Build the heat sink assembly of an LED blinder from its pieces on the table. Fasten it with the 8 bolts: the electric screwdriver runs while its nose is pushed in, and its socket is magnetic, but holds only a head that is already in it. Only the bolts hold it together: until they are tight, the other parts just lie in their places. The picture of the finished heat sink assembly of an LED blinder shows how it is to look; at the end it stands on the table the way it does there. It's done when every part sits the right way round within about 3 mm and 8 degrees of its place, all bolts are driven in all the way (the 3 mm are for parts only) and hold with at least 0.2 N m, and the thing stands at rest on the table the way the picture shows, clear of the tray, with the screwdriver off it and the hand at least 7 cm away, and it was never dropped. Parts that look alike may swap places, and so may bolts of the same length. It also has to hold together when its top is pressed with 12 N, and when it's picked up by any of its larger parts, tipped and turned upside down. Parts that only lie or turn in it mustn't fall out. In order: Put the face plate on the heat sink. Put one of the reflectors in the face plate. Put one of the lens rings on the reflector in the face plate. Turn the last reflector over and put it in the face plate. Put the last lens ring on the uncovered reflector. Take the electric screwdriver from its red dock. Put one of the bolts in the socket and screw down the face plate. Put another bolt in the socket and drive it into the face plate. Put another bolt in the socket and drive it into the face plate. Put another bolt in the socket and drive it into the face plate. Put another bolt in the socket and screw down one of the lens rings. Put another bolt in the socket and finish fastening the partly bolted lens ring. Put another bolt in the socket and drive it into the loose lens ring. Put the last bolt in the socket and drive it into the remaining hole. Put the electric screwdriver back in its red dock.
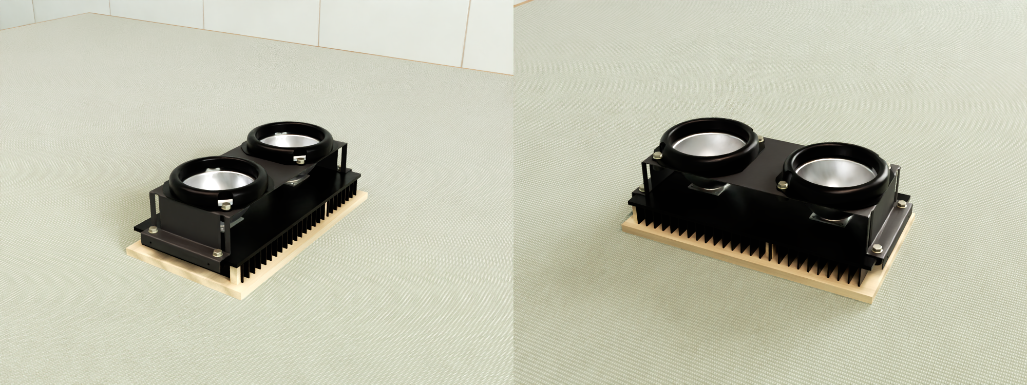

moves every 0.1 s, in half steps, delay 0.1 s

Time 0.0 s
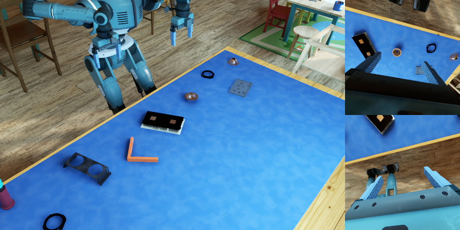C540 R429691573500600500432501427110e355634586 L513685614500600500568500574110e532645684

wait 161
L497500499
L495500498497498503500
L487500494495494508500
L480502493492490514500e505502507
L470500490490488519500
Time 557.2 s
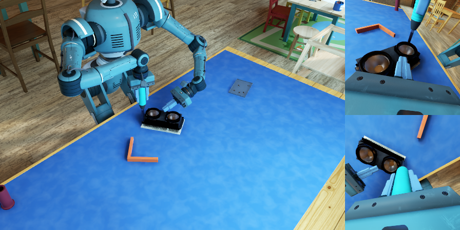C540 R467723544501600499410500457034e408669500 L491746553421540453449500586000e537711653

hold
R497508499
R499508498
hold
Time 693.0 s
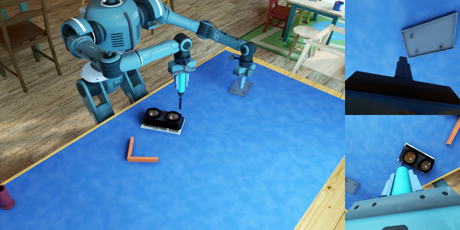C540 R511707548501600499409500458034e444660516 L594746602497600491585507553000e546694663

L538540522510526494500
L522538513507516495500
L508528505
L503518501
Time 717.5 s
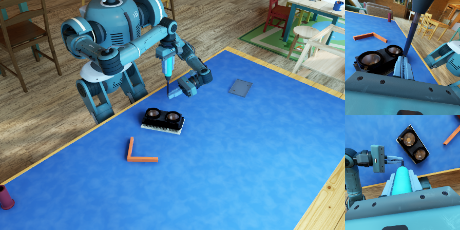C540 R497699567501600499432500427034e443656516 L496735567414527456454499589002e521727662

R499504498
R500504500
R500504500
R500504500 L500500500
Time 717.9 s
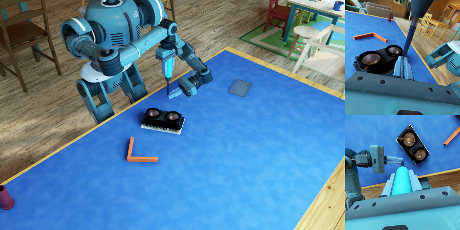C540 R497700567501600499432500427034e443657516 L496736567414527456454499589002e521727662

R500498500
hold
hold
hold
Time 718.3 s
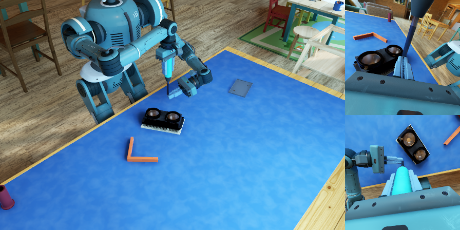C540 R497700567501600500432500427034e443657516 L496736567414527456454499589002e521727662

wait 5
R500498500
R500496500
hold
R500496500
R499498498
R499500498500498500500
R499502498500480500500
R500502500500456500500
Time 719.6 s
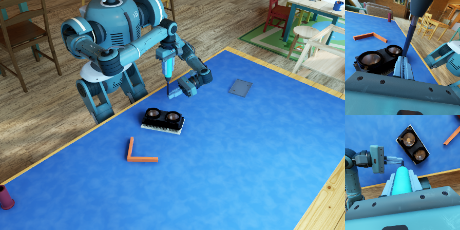C540 R497699566501600499432500427034e443657516 L496736567414527456454499589002e521727662

R500500500500440500500
R500500500500434500500
R500500500500434500500
R500500500500440500500
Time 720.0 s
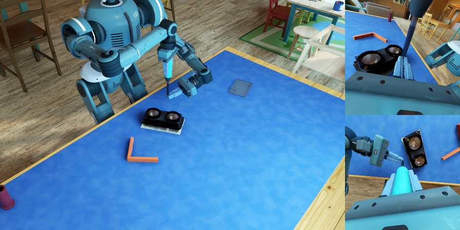C540 R497700566501600500465501406034e443658515 L496736567414527456454499589002e521727662

R500500500500478500500
R498500501498526501500
R498500501498556501500
R500500500500566500500
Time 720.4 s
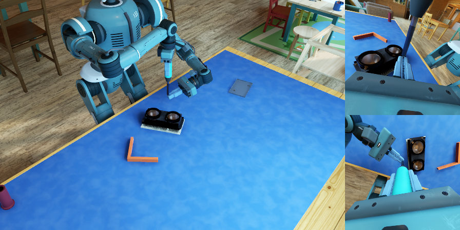C540 R497700566501600500485501401034e443658515 L496736567414527456454499589002e521727662

R502500499500566500500
R500500500500564500500
R500500500500566500500
R500500500500570500500
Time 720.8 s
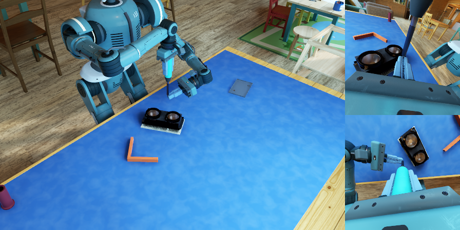C540 R497700566501600499438500422034e443657516 L496736567414527456454499589002e521727662

R502500499500572500500 L500498500500500500505
R500500500499568498500
R500500500499536498500
R498500501500494500500
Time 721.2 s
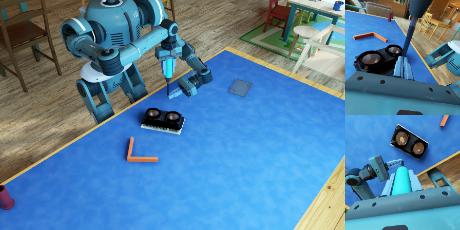C540 R497700566500600499408500462034e443656516 L496736567414527456454499589002e521727662

R500500500500480500500
hold
hold
hold
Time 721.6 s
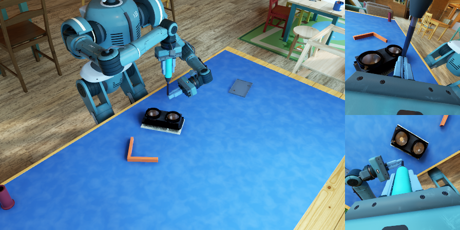C540 R497700566501600499409500458034e443656516 L496736567414527456454499589001e521727662

hold
hold
hold
R498498501
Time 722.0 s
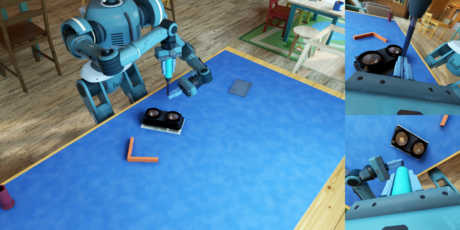C540 R497700566501600499409500458034e443656516 L496736567414527456454499589001e521727662

R499494503
hold
hold
hold
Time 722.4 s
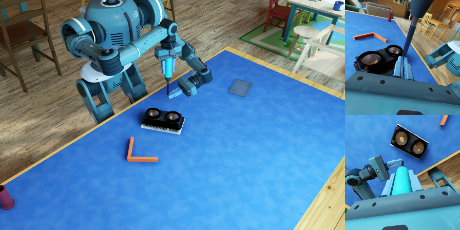C540 R497700566501600499409500458034e443656516 L496735567414527456454499589002e521727662

hold
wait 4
R500498500500502500500
R501500497500522500500
R501504497500546500500
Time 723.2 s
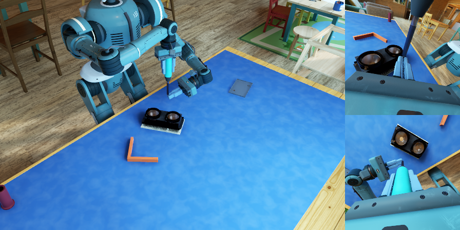C540 R497700566501600499409500459034e443656516 L496736567414527456454499589002e521727662

R502504499500562500500
R502500499500566500500
R501500502500564500500
R501500502500556500500
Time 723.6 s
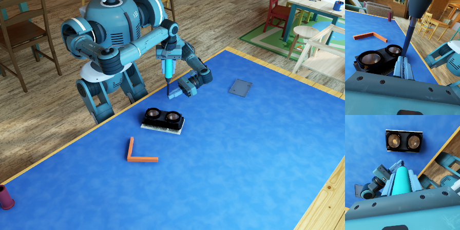C540 R497700566500600499400500502034e443655516 L496736567414527456454499589002e521727662

R499500503500516500500
R498500501500470500500
R498500501500442500500
R498500501500434500500
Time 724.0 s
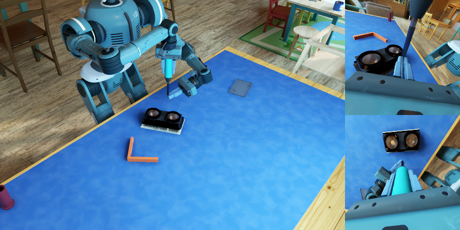C540 R497700567500600499400500504034e443655516 L496736567414527456454499589002e521727662

R498500501500434500500
R498500501500436500500
R498500501500434500500
R498500501500430500500
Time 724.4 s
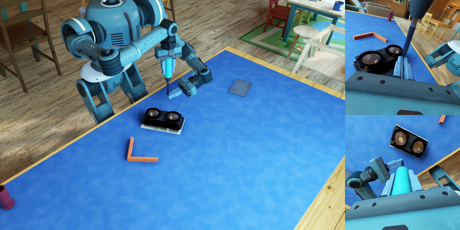C540 R497700567501600499410500457034e443657516 L496736567414527456454499589002e521727662

R498500501501430502500
R497498499501432502500
R500496500501460502500
R500498500
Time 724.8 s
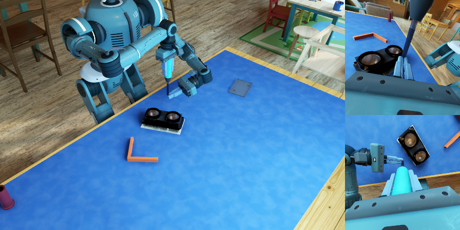C540 R497700566502600500440501420034e443658515 L496735567414527456454499589002e521727662

R500498500498482501500
R499498498500464500500
R499498498500488500500e498494501
R501498497501532502500 Le500500500
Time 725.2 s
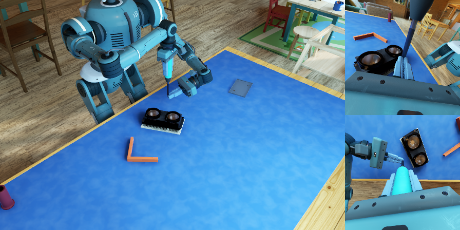C540 R497700566502600500452501412034e443659515 L496735567414527456454499589002e521727662

R502496499498558501500
R502496499498566501500
R500500500498566501500
R502498499500564500500
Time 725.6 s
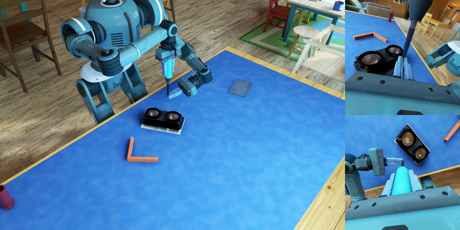C540 R497701566501600500422500437034e443657516 L496736567414527456454499589002e521727662

R500498500500566500500
R500498500497570499500
R498496501497572499500
R498496501497566499500
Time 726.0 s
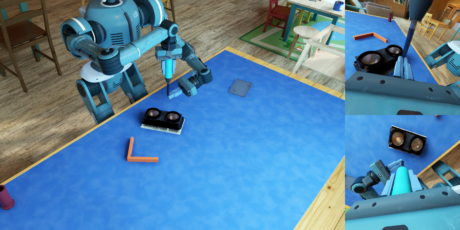C540 R497701566500600499402500482034e443655516 L496736567414527456454499589002e521727662

R500496500500530500500
R500498500500492500500
R500498500500480500500
hold
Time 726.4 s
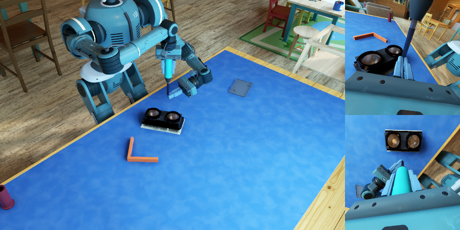C540 R497701567500600499400500496034e443655516 L496735567414527456454499589001e521727662

hold
hold
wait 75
L500500500500500500514
L500502500500500500507
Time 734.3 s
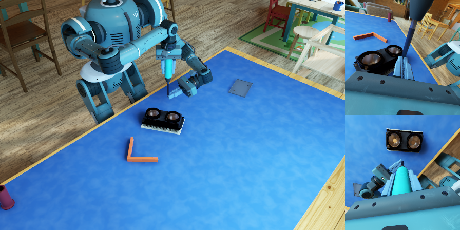C540 R497701567500600499400500494034e443655516 L496735567414527456454499589002e521727662

hold
R500494500 L503500501
R500488500 L506496504
R500474500 L514486508
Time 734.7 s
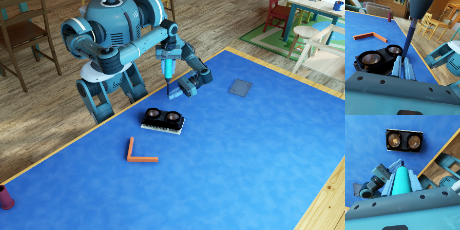C540 R497700566500600499400500494034e443655516 L497736567414527456454499589008e521727662

R501458497 L519472510
R498458473 L510462494502498495500
R495474436 L494458468505496490492
R493504409 L474482448508494486500
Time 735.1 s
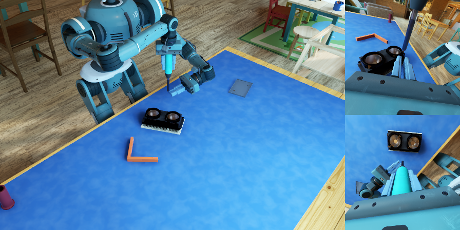C540 R497693565500600499400500494034e442652516 L499731568415528456454499589008e523725663

R490528401 L462522440508494486500
R490550407 L462554446506494489500
R492562419 L472568460505496492500
R496564444 L482564477502496495500
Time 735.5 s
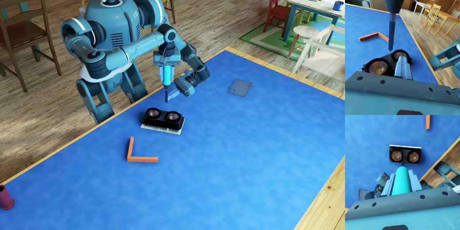C540 R495697547500600499400500494034e431656508 L494732558419537454451499587000e523725654

R498556473 L492546490501498497500
R499540492 L497524499
R499524498
R500510500
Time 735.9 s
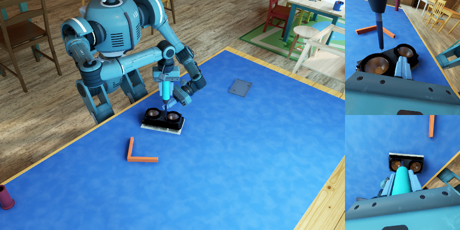C540 R494710537500600499400500494034e427662506 L490743553421541454449499586000e520727652

hold
hold
hold
hold
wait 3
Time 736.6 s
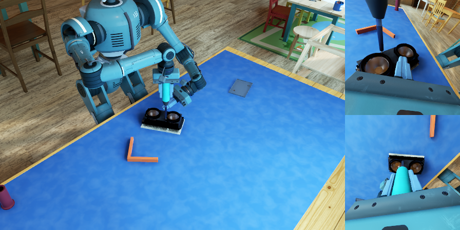C540 R494712537500600499400500494034e427663506 L491743553421541454449499586000e520727652

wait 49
R501498502 L501502502
R501500504 L499504503
R501502504 L499504503
R501504502 L500506500
R501504502 L500506500
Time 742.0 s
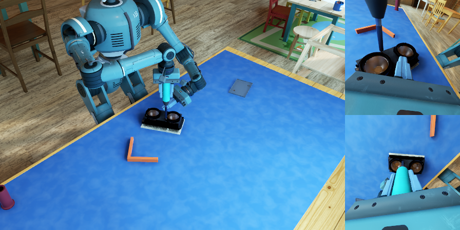C540 R494712538500600499400500494034e427663506 L490744554421541454449499586000e519728652

R501504502 L498506501
L498504501
R498502501 L500506500
R498502501 L500506500
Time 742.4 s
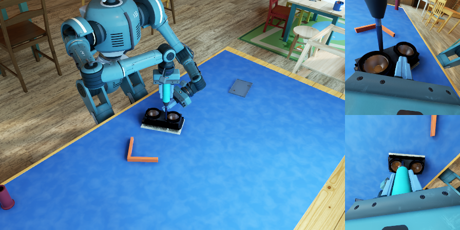C540 R495713538500600499400500494034e428664506 L490745554421541454449499586000e519728653

R498502501 L500506500
L501508502
R498500501 L501510502
R500500500 L501512502
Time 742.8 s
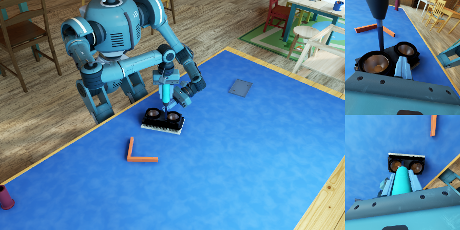C540 R494714538501600499400500494034e427664506 L490746554421540453449500586000e519728652

hold
hold
hold
hold
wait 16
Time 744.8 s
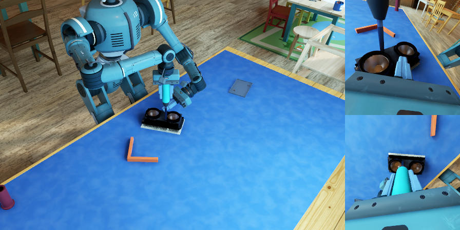C540 R494714538501600499400501494034e427664506 L491746554421540453449500586000e519728652

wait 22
R501504497
R501508497
R503510497
R504512499
R502510499
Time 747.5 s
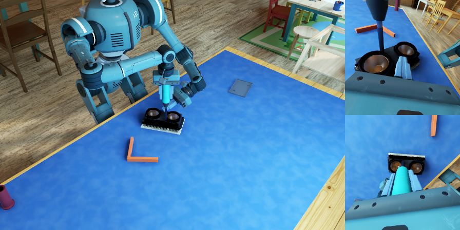C540 R494715538500600499400500494034e427665506 L491746554421540453449500586000e519728652

R499510498497500499500
hold
hold
R500508496
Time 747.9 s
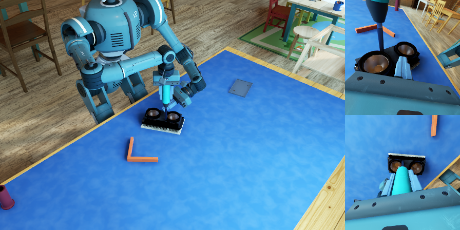C540 R494715538500600499400500494034e428665506 L491746554421540453449500586000e519728652

hold
R500510496
R502510495
hold
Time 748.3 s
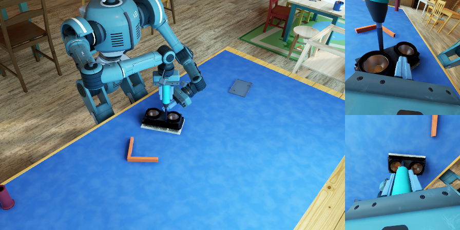C540 R494715538501600499400501494034e427665506 L490746554421540453449500586000e519728652

R503510497
hold
R502510499
hold
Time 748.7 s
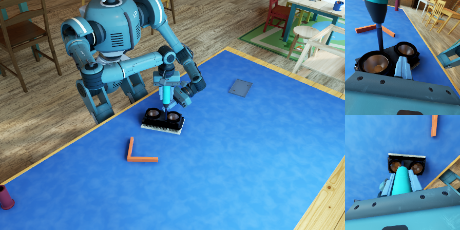C540 R495716538500600499400500494034e428665506 L490746554421540453449500586000e519728652

R499510498
hold
hold
hold
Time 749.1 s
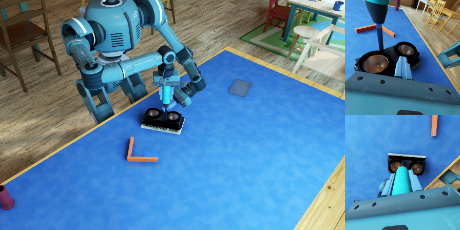C540 R495716538500600498400500494034e428665506 L490746554421540453449500586000e519728652

hold
R499510498500500500500
hold
hold
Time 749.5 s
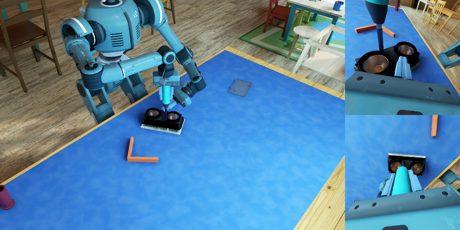C540 R494716538501600498400500494034e428665506 L490746554421540453449500586000e519728652

R500510500
hold
R500512500
R500510500503500501500
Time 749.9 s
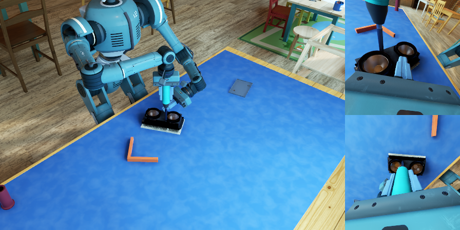C540 R494716538501600498400501494034e428665506 L490746554421540453449500586000e519728652

hold
hold
R500510500
Re498532501
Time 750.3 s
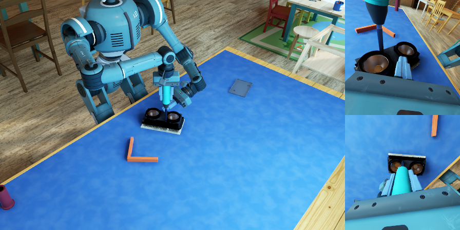C540 R494716538501600499400500494034e428665506 L490746554421540453449500586000e519728652

hold
hold
hold
R500510500
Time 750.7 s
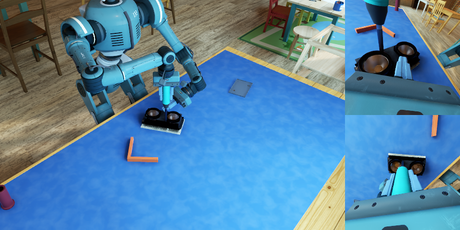C540 R494716538501600499400500494034e428669506 L491746554421540453449500586000e519727652

hold
hold
hold
R500512500
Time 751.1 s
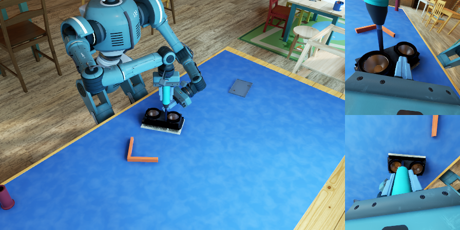C540 R494716538501600499400500494034e428669506 L490746554421540453449500586000e519727652

hold
R500510500
hold
hold
hold
hold
R500512500
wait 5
Re498514501
Le501506502
hold
